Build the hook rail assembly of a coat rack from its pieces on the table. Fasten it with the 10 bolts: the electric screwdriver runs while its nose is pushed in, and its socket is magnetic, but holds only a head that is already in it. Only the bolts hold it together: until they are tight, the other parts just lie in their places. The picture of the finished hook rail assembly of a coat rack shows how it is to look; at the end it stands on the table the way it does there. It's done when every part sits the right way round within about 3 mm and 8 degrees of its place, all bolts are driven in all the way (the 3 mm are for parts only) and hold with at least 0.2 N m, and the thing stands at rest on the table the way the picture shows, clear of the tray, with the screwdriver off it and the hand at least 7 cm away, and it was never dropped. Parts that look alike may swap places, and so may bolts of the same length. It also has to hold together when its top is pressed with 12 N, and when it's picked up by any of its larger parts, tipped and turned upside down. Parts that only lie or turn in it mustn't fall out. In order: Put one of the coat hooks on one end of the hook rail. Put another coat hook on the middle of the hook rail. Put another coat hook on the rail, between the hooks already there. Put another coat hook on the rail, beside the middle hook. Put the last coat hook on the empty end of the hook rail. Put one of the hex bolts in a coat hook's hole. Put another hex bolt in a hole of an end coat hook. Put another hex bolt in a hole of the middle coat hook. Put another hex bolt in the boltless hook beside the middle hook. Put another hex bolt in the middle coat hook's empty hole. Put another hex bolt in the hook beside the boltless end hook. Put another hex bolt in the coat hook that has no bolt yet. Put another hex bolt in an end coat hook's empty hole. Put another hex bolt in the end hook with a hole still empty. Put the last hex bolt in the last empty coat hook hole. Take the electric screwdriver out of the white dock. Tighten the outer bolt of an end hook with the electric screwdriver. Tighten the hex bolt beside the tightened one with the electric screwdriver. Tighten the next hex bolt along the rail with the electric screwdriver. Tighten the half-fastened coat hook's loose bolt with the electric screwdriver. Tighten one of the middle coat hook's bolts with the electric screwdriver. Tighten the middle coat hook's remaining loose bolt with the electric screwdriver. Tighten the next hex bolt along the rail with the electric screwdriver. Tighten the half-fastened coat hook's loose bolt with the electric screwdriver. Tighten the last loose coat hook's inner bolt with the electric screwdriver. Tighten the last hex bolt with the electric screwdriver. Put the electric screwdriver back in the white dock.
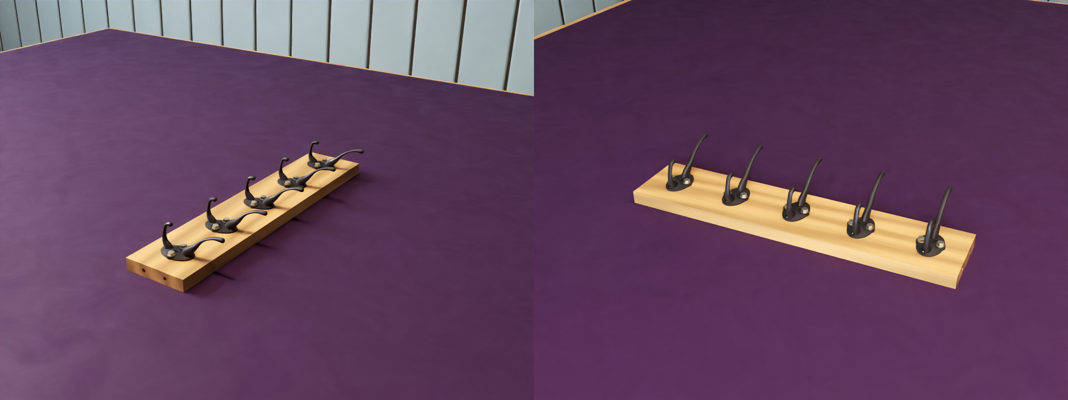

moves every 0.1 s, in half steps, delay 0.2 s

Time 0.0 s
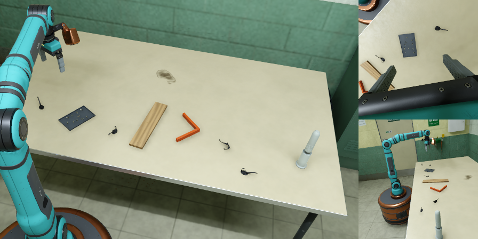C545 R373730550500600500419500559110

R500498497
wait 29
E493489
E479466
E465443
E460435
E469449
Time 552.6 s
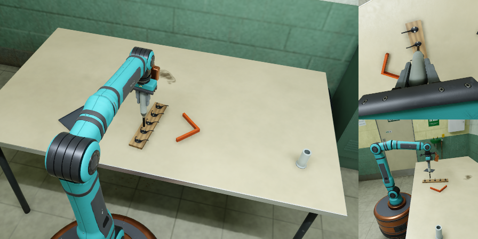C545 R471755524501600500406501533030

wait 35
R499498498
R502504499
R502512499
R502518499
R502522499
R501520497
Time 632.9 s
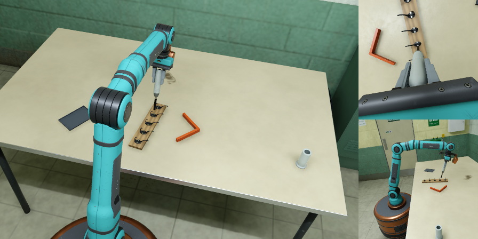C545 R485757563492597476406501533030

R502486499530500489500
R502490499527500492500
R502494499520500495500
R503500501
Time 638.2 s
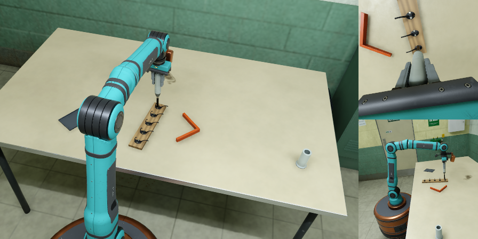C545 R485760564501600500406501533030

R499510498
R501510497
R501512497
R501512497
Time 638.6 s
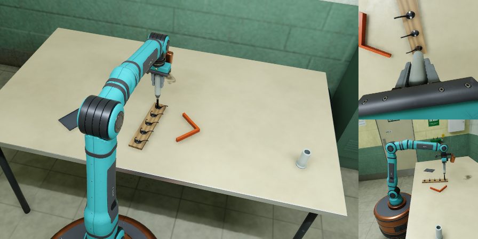C545 R485762564501600500406501533030

R499510498
R499510498
R499512498
hold
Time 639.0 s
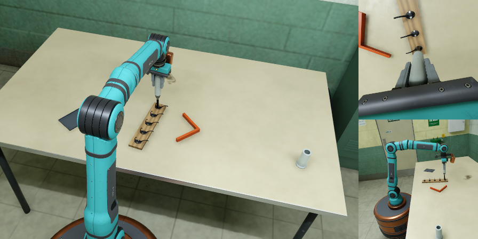C545 R485763564501600500406501533030

hold
hold
hold
hold
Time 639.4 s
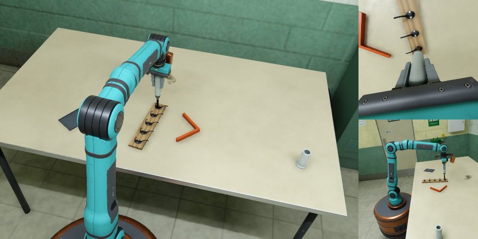C545 R485763564501600500406501533030

hold
hold
hold
hold
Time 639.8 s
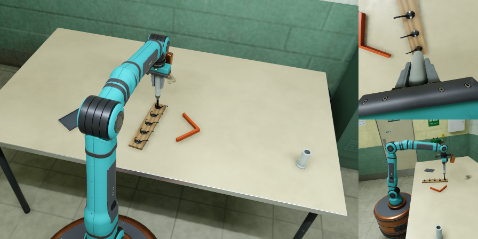C545 R485763564501600500406501533030

hold
hold
hold
hold
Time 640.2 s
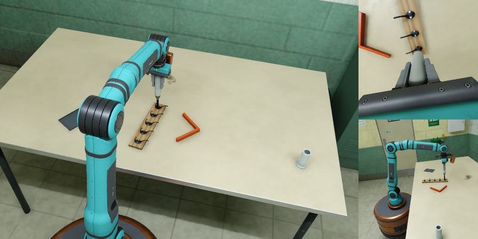C545 R485763564501600500406501533030

hold
hold
hold
hold
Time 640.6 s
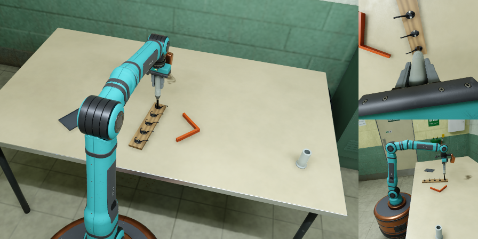C545 R485763564501600500406501533030

hold
hold
hold
hold
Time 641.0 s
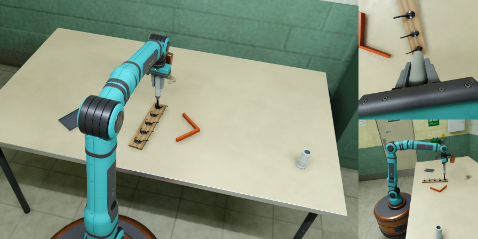C545 R485764564501600500406501533030

hold
hold
hold
hold
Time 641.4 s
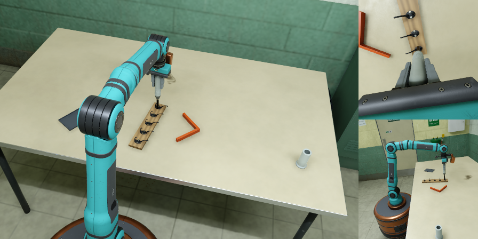C545 R485764564501600500405501532030

hold
hold
hold
hold
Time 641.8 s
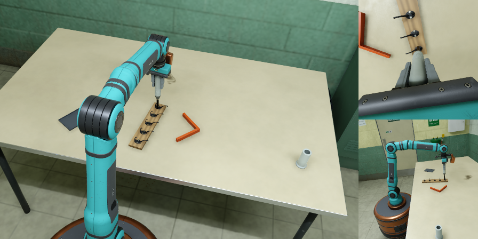C545 R485764564501600500406501533030

hold
hold
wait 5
R499502498
R501498497
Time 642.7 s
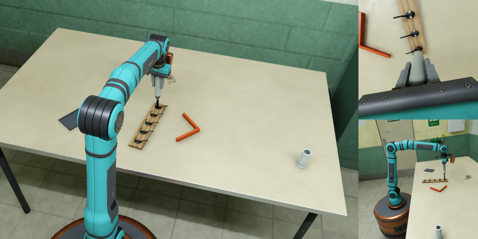C545 R485764564501600500406501533030

R501494496
R501494496
hold
hold
R499504498
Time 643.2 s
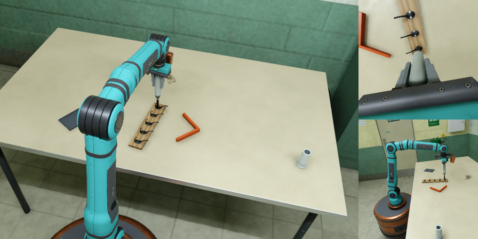C545 R485763564501600501406501533030

R499508498
R499510498
R499510498
R499510498
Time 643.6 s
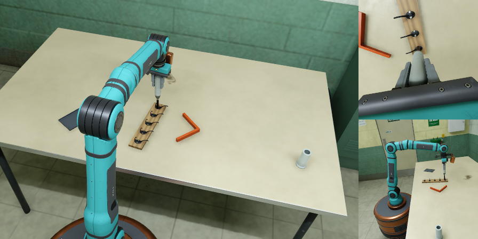C545 R485763564501600501406501533030

hold
hold
hold
hold
hold
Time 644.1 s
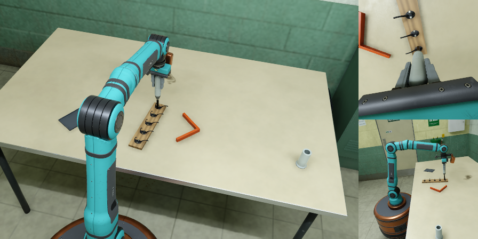C545 R485764564501600500406501533030

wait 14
R499506498
R499500498
R499494496
R497490491504500499500
R494492483509500497500
R489496470519500493500
R485500459528500490500
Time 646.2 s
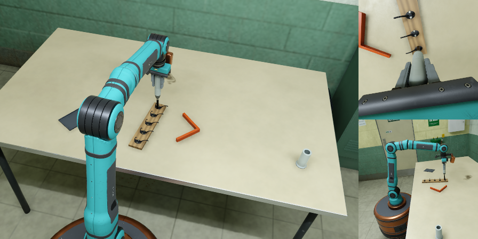C545 R485763563501600501406501533030

R482502449536500487500
R481506441540500486500
R482508443538500488500
R484510448535500490500
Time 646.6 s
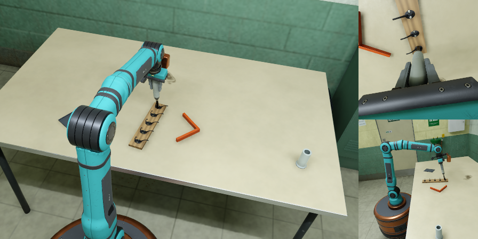C545 R483763558508598519406501533030

R489506464524500491500
R494502477515500495500
R499492490
R500482500500500500500
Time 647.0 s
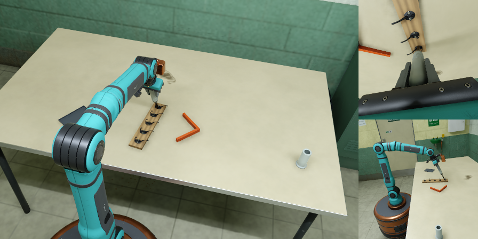C545 R481765551514592537406501533030

R503472509491500503500
R507466519483500506500
R510462528476500509500
R512458534470500511500
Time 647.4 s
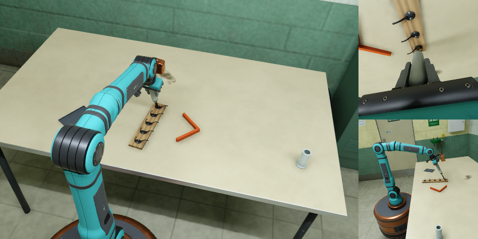C545 R481763551513592536406501533030

R514456540468500511500
R518458545466500512500
R519468548468500511500
R520478550470500511500
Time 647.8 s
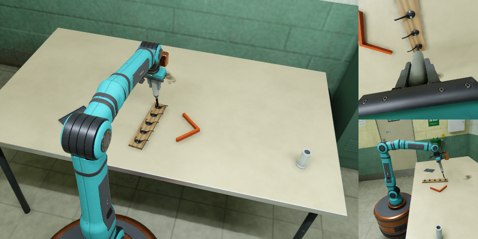C545 R483757556508598520406501533030

R516488545476500509500
R513494538481500507500
R509498526489500504500
R505500515
